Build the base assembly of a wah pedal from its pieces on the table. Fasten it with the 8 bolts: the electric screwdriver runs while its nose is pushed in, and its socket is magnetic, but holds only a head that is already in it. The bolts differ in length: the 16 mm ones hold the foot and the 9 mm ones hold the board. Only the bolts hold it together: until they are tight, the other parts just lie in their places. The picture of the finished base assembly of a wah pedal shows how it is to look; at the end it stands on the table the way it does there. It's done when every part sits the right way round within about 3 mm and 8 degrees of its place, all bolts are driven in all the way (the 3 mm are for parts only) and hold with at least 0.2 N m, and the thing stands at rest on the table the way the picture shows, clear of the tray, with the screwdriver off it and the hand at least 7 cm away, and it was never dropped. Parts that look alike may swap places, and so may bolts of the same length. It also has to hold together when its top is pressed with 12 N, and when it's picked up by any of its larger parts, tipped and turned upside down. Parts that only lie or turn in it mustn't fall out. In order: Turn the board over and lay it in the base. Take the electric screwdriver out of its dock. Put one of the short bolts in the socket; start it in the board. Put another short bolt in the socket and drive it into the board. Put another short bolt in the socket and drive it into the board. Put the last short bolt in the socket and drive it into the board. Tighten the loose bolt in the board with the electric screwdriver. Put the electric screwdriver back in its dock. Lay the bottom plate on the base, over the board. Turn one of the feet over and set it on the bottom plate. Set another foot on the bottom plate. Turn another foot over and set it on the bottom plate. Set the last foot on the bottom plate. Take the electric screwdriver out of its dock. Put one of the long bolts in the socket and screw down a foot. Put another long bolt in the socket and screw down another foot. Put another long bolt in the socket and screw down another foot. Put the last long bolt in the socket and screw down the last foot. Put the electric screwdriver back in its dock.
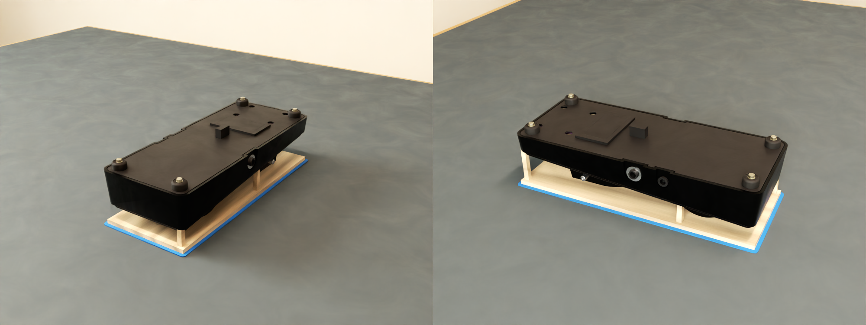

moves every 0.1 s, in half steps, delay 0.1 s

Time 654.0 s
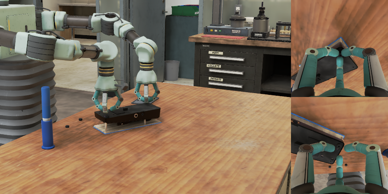C515 R461620651499600500410499455028t500478632i519511632m481511632e410548605 L502624701500600500589500545010t500514632i510495631m487494632e458541753

L496504502
Lt500496498i494504496m505504497
Lt500499499i499501499m501501499
Lt500501500i501499500m499499500
Lt500503500i502499500m498498500
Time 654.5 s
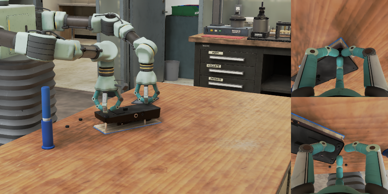C515 R461620651499600500410499455028t500478632i519511632m481511632e410548605 L501625702500600500589500545011t500515632i510495632m487494632e458542753

Lt500504500i503498500m497498500
Lt500504500i503498500m497498500
Li505497500
hold
Li503497501m499499501
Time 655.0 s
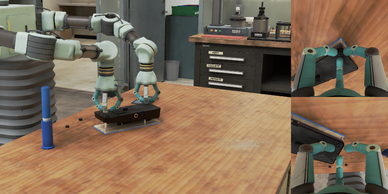C515 R461620651499600500410499455028t500478632i519511632m481511632e410548605 L501625702500600500589500545021t500519632i515492632m483491632e458542753

hold
Lt500500501
hold
L498496500t500502500i502499500m498498500
L498488500
L498482500t500502500
L496476502
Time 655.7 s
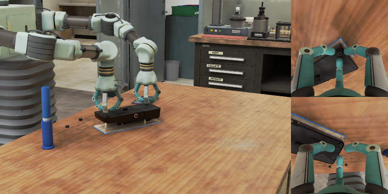C515 R461620651499600500410499455028t500478632i519511632m481511632e410548605 L502624701500600500589500545027t500522632i519489632m481489633e458541753

L496476502
L496476502
L498478502
L498484502
hold
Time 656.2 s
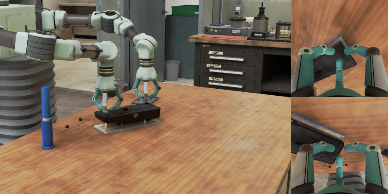C515 R461620651499600500410499455028t500478632i519511632m481511632e410548605 L502620702500600500589500545028t500522633i519489632m481489633e458538754

hold
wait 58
R496496502
R491492507
R485486517500496500500
R471482532500490500500
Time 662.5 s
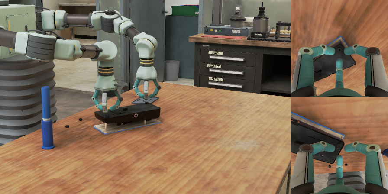C515 R461619652499600500411499455028t500478632i519511632m481511632e410548605 L502620702500600500589500545028t500522633i519489632m481489633e458538754

R458480549500484500500
R443484563500476500500
R433486577500470500500
R427492584500464500500
R424494590500462500500
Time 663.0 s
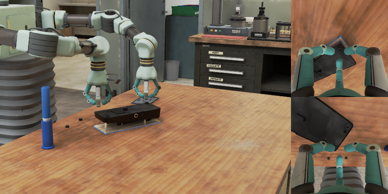C515 R449616666500600499420499440028t500478632i519511632m481511632e412546608 L502620702500600500589500545028t500522633i519489632m481489633e458538754

R422500590500460500500
R424502590502460500500
R431510581502464500500
R440520567502472500500
R454536550500480500500
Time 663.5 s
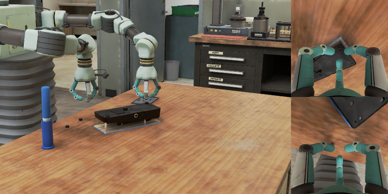C515 R434618684500600500440500420028t500478632i519511632m481511632e417547618 L502620702500600500589500545028t500522633i519489632m481489633e458538754

R465548537500486500500
R476562524
R483568515
R489566509
R491556507
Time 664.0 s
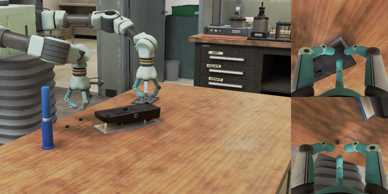C515 R429631690500600500445499417028t500478632i519511632m481511632e418556623 L502620702500600500589500545028t500522633i519489632m481489633e458538754

R494540503
R494526503
R496512502
hold
hold
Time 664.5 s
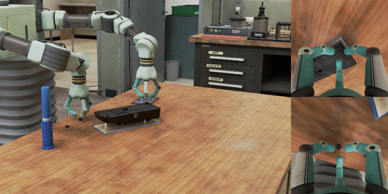C515 R429637691500600500445500417028t500478632i519511632m481511632e417561624 L502620702500600500589500545028t500522633i519489632m481489633e458538754

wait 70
R498498500
R498504500
R498508500
R496512502
R496512502
R496512502
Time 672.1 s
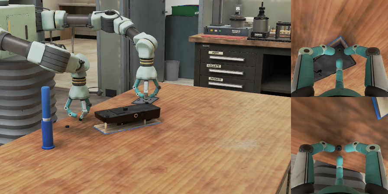C515 R428639691500600500445500417028t500478632i519511632m481511632e417562625 L502620702500600500589500545028t500522633i519489632m481489633e458538754

R498510500
R498506500
R498506500
R498506500
R498506500
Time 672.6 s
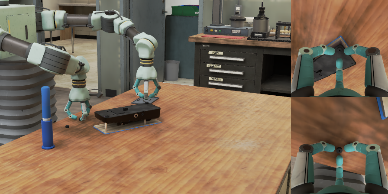C515 R429642691500600500445500417028t500478632i519511632m481511632e417564625 L502620702500600500589500545028t500522633i519489632m481489633e458538754

R498506500
R498506500
R498506500
R498498500m500500501
hold
R498496498t500499501
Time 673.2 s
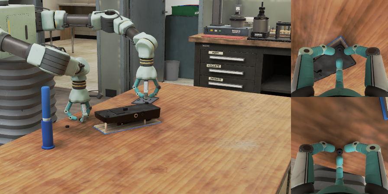C515 R429642691500600500445500417028t500478632i519511632m481511632e417564625 L502620702500600500589500545028t500522633i519489632m481489633e458538754

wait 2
Rm500500501
hold
Rt500502500i499500500m502499500
Rt500505500i496498500m505497500
R498500500
R496502500t500504500i496498500m505497500
Rt500504500i496498500m505497500
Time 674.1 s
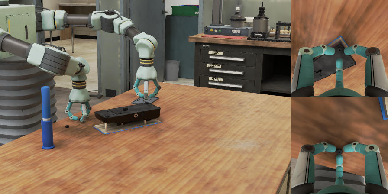C515 R429642691500600500445500417020t500482633i516509632m485509633e417564625 L502620702500600500589500545028t500522633i519489632m481489633e458538754

R496504498i496498500
R498506498t500504500i496498500m504498500
Rt500500499i499499499m501499499
Rt500505496i492495494m509495494
Rt500510493i486491489m515492488
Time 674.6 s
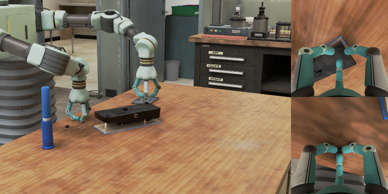C515 R429643691500600500445500417012t500485631i513508632m489506632e416564625 L502619702500600500589500545028t500522633i519489632m481489633e458538754

Rt500513492i483490486m518490486
Rm516491487
Ri484490488
Rm515492488
Rt500511493
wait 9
Ri484489487
hold
hold
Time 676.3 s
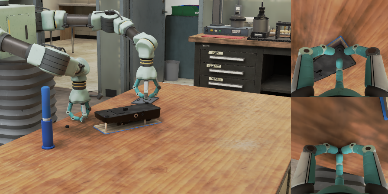C515 R429643691500600500445500417010t500486631i512507631m491505630e416564625 L502620702500600500589500545028t500522633i519489632m481489633e458538754

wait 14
Ri485488488
hold
hold
hold
Ri485489487
hold
hold
Rm514491489
hold
hold
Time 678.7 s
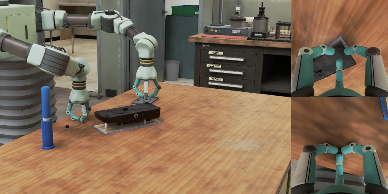C515 R429643691500600500445500417010t500486631i512507630m491505630e416564625 L502620702500600500589500545028t500522633i519489632m481489633e458538754

Ri485488487
hold
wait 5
L496496500
R496492498 L492488495
R498478496 L487478491498500500500
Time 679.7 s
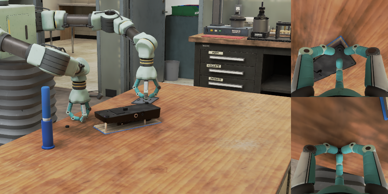C515 R429643691500600500445500417010t500486631i512506631m491505630e416564625 L501619702500600500589500545028t500522633i519489632m481489633e458538754

R499454494 L476462480492500499500
R501430492t500512492i484489487 L460452471482500500500
R499406490 L441444457468500501500
R501390486 L426442448456500502500
R504386480508502501500 L415446439446500503500
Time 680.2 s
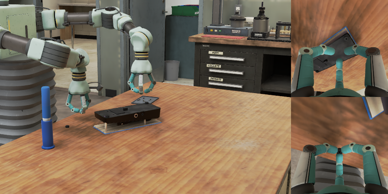C515 R429628689500600500445500417010t500486631i512506631m491505631e418554622 L493610694500599484589508545028t500522633i519489632m481489633e458534763

R504392472518504502500 L411452434439500505500
R507408460534510501500 L407456432435500505500
R510422449548514500500 L406456430433500504500
R513438439562520503500 L404454430433500504500
R516448431572520504500 L406456430433500504500
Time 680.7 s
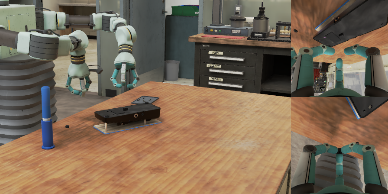C515 R431609682501597525439520424010t500486631i512506631m491505631e407550601 L473600679497581441589529536028t500522633i519489632m481489633e455544780

R518454427580522507500 L408456430432500502500
R518458425582522509500 L408458430432500502500
R518458427583520511500 L406458430431502504500
R518460429581518513500 L406458430433502504500
R520460429583516515500 L413462437439500505500e469612483
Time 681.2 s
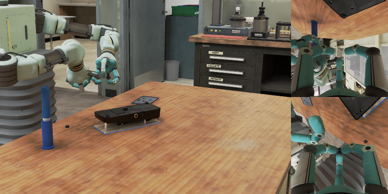C515 R435598668502566575426552457009t500487631i513506631m491505630e379567579 L454590663496543410588545517027t500522633i518491632m481489633e450563786

R522460432583514517500 L420466443446500503500
R524462432583510519500 L434472454458500502500i502495502
R528464432583510519500i483491487m515491487 L445478465468502503500i501489503m503498499
R525468442577504518500i482490486 L462486477i501487504
R518470455569502518500 L487494489m501498500
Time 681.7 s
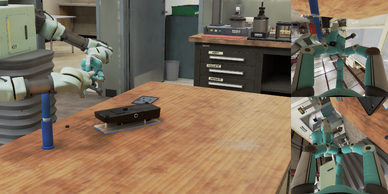C515 R439589653505512599417556497009t500487630i513508631m491505631e367581580 L442584653495515401587549503028t500522633i519489633m480490632e443582781

R511476467551500512500 Li500499500m501499500
R506482476537500509500 Li500502499
R501490488522498506500i483489486
hold
R498496502
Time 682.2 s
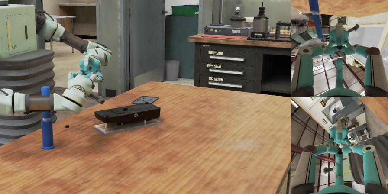C515 R441585647505486599414550511009t500487630i513508631m491505631e368587584 L442584653495514401587550503028t500522633i519489633m481489632e443583781

hold
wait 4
Ri484489486
hold
hold
hold
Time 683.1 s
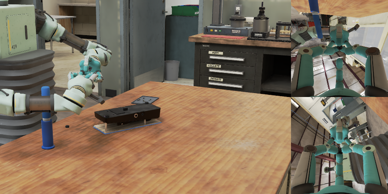C515 R441585648505486599414549511009t500487630i513507631m491505631e368587584 L442584653495514401587550503028t500522633i519489632m481489632e443583781

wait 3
Ri484489486
hold
hold
L496498500
L497498494
L497500488
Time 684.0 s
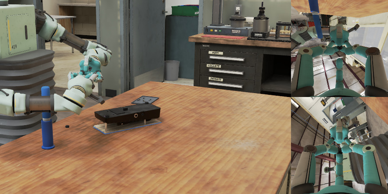C515 R441585648505486599414549511009t500487630i513507631m491505630e368587584 L442584653495514401587550503028t500522633i519489632m481489632e443584780

L498502476
L497504468
L497504466
L494502471e505506468
L498500480
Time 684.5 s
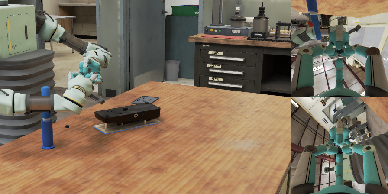C515 R441585648505486599414549511009t500487630i513507631m491505630e368587584 L442585647495514401587550502028t500522633i519489632m481489632e443586774

L497500488
hold
L498498500
hold
Rt500511492
hold
Ri484488487m515492488
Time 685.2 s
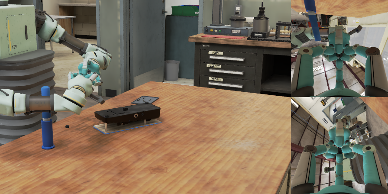C515 R441585648505486599414549511009t500487630i513507631m491505630e368587584 L442585644495514401587550503028t500522633i519489632m481489632e443586772

hold
hold
hold
Ri483490486
hold
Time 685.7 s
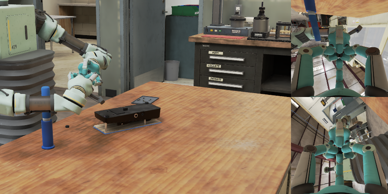C515 R441585648505486599414549511009t500487630i514506632m492506630e368587584 L441585644495514401587550503028t500522633i519489632m481489632e443586772

hold
Rm514491488
hold
hold
hold
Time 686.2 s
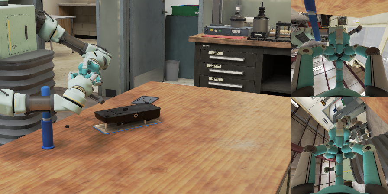C515 R441585648505486599414549511009t500487630i514506631m492505630e368587584 L441585644495514401587550503028t500522633i519489632m481489632e443586772

Lt500496500i497502500m503502500
Lt500492500i493504500m507504500
Lt500498499i497502499m503502499
Lt500495497i493504496m507504496
Lt500495495i491505493m509505493
Lt500494496m509505493
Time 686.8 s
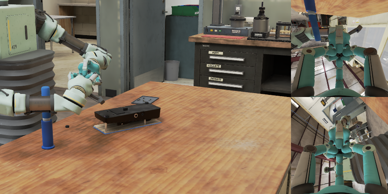C515 R441585648505486599414549511009t500487630i513506631m491505630e368587584 L441585644495514401587550503015t500515631i513493631m486492631e443586772

L498498502t500494497i492504495m509506494
Lt500495498
Lt500495498
Lt500495498i492504496
Lm509506494
Li492504495
Rm514492489 Lt500494497i491505495m510506494
hold
Rt500507495i490494493m508495494
Rt500501500i499499500m501499500 Lt500494497i491505494m510507493
Rt500499500i501500500m499500500
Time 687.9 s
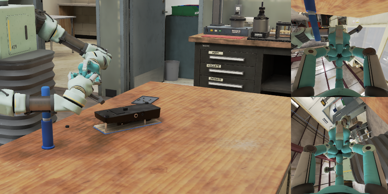C515 R441585648505486599414549511010t500487631i514506632m491505631e368587584 L441585644495514401587550503012t500514631i512493631m488492632e443586772

Rt500498500i502501500m498501500
Rt500497499i503502499m498501499 Lm509506493
Rt500494501i505503500m493504500 Lt500494497
Rt500492501i504503500m491505501
Rt500493502i502502501m491506502 L498498502498500500500
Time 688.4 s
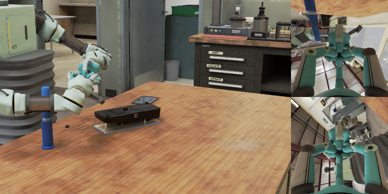C515 R441585648505486599414549511021t500481631i518509632m486508631e368587584 L442585644495515401587550503011t500514631i511493631m489493631e443586772

Rt500498501m496502502 Lm508505494
Rm499500501
Ri500501500m501499500
Rt500501500 L496496502i492506494
hold
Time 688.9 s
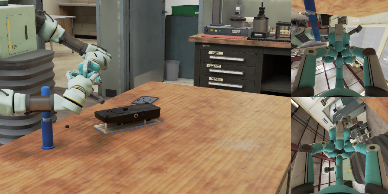C515 R441585648505486599414549511028t500478633i519511632m481511633e368587584 L442586644495514401587550502011t500514631i511493631m489494631e443587772

hold
Lt500493496
hold
Lm508504495
hold
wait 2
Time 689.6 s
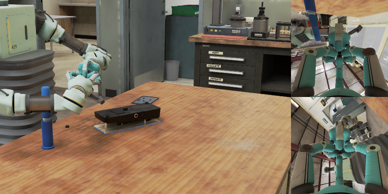C515 R441585648505486599414549511028t500478633i519511632m481511632e368587584 L441585644495514401587550502010t500514631i511493631m489493631e443587772

hold
hold
Lm508505495
Li493506495
hold
hold
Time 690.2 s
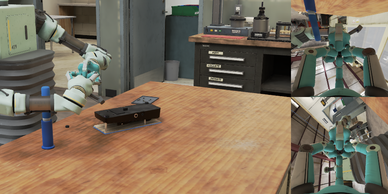C515 R441585648505486599414549511028t500478633i519511632m481511632e368587584 L441585644495514401587550502010t500514632i512494631m489493632e443587772

Lt500493495
hold
hold
Li492505495
hold
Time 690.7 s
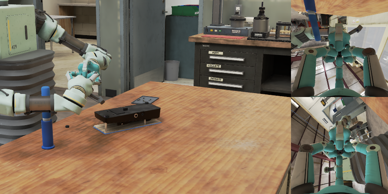C515 R441585648505486599414549511028t500478633i519511632m481511632e368587584 L441585644495514401587550502010t500513631i512494631m489493631e443587772

hold
hold
R498498498 L498498504
R497500490 L499498508502500500500
R496500474496500500500 L499500514508500499500m507506494
R492500457490500499500 L502506522518500498500
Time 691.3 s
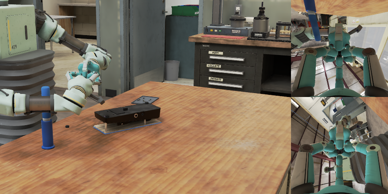C515 R441585646505486599414549511028t500478633i519511632m481511632e368586583 L442586645495514401587550503010t500513631i512494631m489493632e443586773

R487496443480500500500 L504516528534500497500e529444512
R479490434466500501500 L507530535550500498500
R473480434450500502500 L509540535566500498500m507505495
R469472439436500503500 L511548535577500496500e553380464
R464466447423500504500 L511552533583500495500
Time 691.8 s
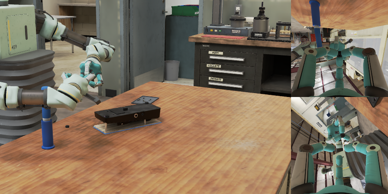C515 R438584633505508600413550500028t500478633i519511632m481511632e363573574 L443592651495545411588545518010t500513631i512494631m489494631e451570772

R462464453419500505500 L513554533585500495500
R459464456415500505500 L513556533587500495500
R459464458415500505500 L515556533587502495500
R461464459415500503500 L515556533585502495500e510404378
R461464459415498503500 L515556535579500495500m508504495
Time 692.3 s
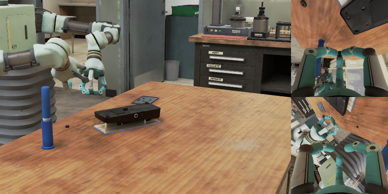C515 R430579622504563577412538473028t500478633i519511632m481511632e358551566 L447606659497589454589523540010t500513631i512494631m489494631e458547753

R461466459417498505500 L515554535571500496500i493506495
R461464461415500505500 L513546533556498497500
R465466463419500503500 L511538531538500497500
R468472469427500504500 L508530527522500498500m507504495
R474476474440500503500 L504518520
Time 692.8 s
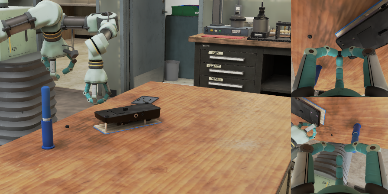C515 R422573611501596527411513456028t500478633i519511632m481511632e361534566 L450618667500600497589502545010t500513631i512494631m489494631e456540736

R479484482456500502500
R485488489470500501500 L500502504
hold
R496496500
hold
